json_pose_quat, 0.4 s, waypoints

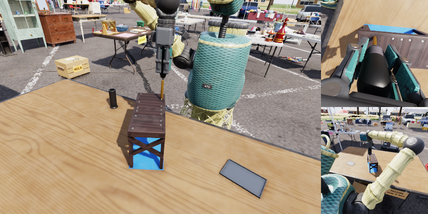R 633 -116 335, 0 0 -100, 97 24 0, 33. Base. Camera 1244 162 564, -77 -36 -53, -45 89 5
{"arm": {"position": [0.633, -0.116, 0.335], "rotation": [0.002, 0.617, 0.787, 0.000], "gripper": 0.033}, "base": [0.000, 0.000, 0.000]}

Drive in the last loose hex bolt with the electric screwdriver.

{"arm": {"position": [0.632, -0.115, 0.335], "rotation": [0.003, 0.617, 0.787, -0.001], "gripper": 0.023}}
